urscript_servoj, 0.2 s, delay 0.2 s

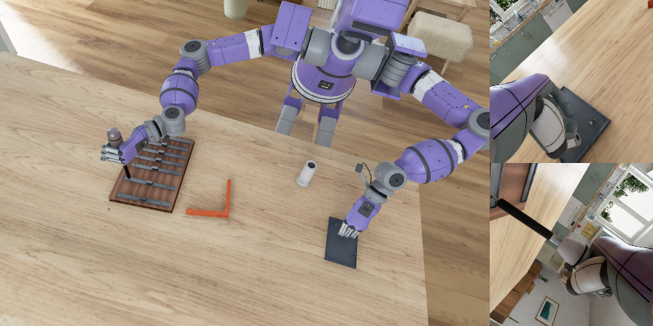R joints 81 67 -49 85 -12 -52 -2, 637 -599 169, 23 -97 -6, 97 23 -5, 0, tips 35 64 102, 20 38 68, 5 37 67, -10 34 62. L joints 134 51 -119 110 50 -40 61, 570 150 22, 5 -2 -100, -93 36 -5, 1, tips 18 -35 106, 18 -59 108, 7 -44 74, -10 -40 66. Torso joints 295. Base. Camera 1077 -156 902, -59 -5 -81, -26 96 13
servoj([1.4119, 1.1644, -0.8519, 1.4873, -0.2037, -0.9126, -0.0295]) # right
rq_move(255) # right
set_thumb([0.035, 0.064, 0.102]) # right
set_index([0.020, 0.038, 0.068]) # right
set_middle([0.005, 0.037, 0.067]) # right
set_ring([-0.010, 0.034, 0.062]) # right
servoj([2.3342, 0.8835, -2.0741, 1.9254, 0.8802, -0.6984, 1.0602]) # left
rq_move(253) # left
set_thumb([0.018, -0.035, 0.106]) # left
set_index([0.018, -0.059, 0.108]) # left
set_middle([0.007, -0.044, 0.074]) # left
set_ring([-0.010, -0.040, 0.066]) # left
set_torso([0.295])
set_base([0.000, 0.000, 0.0000])

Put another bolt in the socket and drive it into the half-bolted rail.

servoj([1.4056, 1.1668, -0.8501, 1.4876, -0.2016, -0.9099, -0.0230]) # right
set_thumb([0.035, 0.066, 0.101]) # right
set_index([0.020, 0.046, 0.057]) # right
set_middle([0.005, 0.044, 0.059]) # right
set_ring([-0.010, 0.042, 0.056]) # right
set_index([0.019, -0.058, 0.108]) # left
